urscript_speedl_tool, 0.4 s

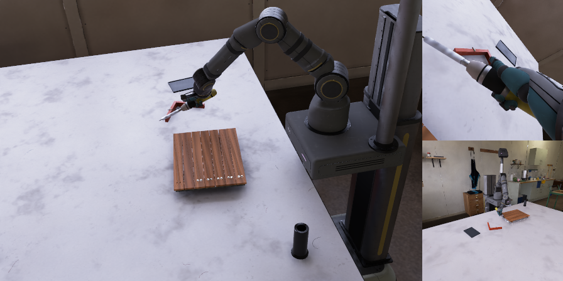R -109 968 1505, 0 100 -3, -22 3 98, 0, tips 57 80 66, 17 26 62, 4 23 52. Base. Camera 1802, -4 59 80, 100 6 0

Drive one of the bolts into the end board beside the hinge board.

speedl(in_tool([0.074, -0.095, -0.054, -0.10, -0.42, -0.67]), a=5)
rq_move(255)
set_thumb([0.000, 0.000, 0.000])
set_index([0.000, 0.000, 0.000])
set_middle([0.000, 0.000, 0.000])
set_base([0.000, 0.000, 0.000])
